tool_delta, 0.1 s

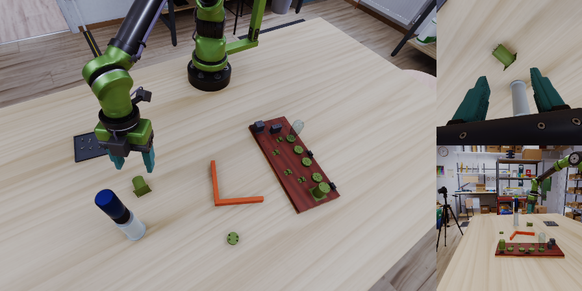R -161 462 255, -1 99 -15, 100 0 -9, 60. Camera 588, 6 83 56, 100 -7 0

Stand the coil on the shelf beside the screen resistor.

R499495500495479480493
